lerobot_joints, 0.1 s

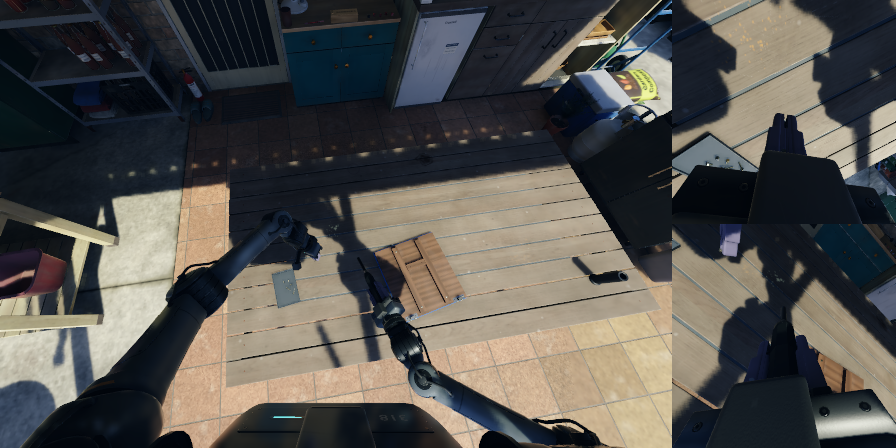R joints -21 41 -58 111 38 -16 -26, 289 -137 189, 79 28 -55, 60 -53 59, 29. L joints 36 15 -60 52 -64 -26 80, 425 81 90, -15 -26 -95, -38 -87 30, 2. Torso joints 734. Base. Head 0 69. Camera 216 0 1001, 36 0 -93, 0 -100 0
{"right_j1.pos": -21.2, "right_j2.pos": 40.9, "right_j3.pos": -57.9, "right_j4.pos": 110.6, "right_j5.pos": 38.4, "right_j6.pos": -16.2, "right_j7.pos": -26.4, "right_grip.pos": 31, "left_j1.pos": 36.5, "left_j2.pos": 15.0, "left_j3.pos": -60.4, "left_j4.pos": 52.2, "left_j5.pos": -64.1, "left_j6.pos": -26.2, "left_j7.pos": 79.9, "left_grip.pos": 2, "t1.pos": 733.8, "forward.pos": 0.0, "left.pos": 0.0, "turn_left.pos": 0.0, "pan.pos": 0.1, "tilt.pos": 68.7}

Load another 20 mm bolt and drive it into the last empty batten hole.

{"right_j1.pos": -22.1, "right_j2.pos": 31.8, "right_j3.pos": -61.3, "right_j4.pos": 101.7, "right_j5.pos": 43.8, "right_j6.pos": -4.5, "right_j7.pos": -30.2, "right_grip.pos": 0, "left_j1.pos": 33.8, "left_j2.pos": 15.0, "left_j3.pos": -56.5, "left_j4.pos": 54.7, "left_j5.pos": -60.8, "left_j6.pos": -27.7, "left_j7.pos": 92.7, "left_grip.pos": 0, "t1.pos": 734.1, "forward.pos": 0.0, "left.pos": -0.1, "turn_left.pos": 0.0, "pan.pos": 0.1, "tilt.pos": 68.7}
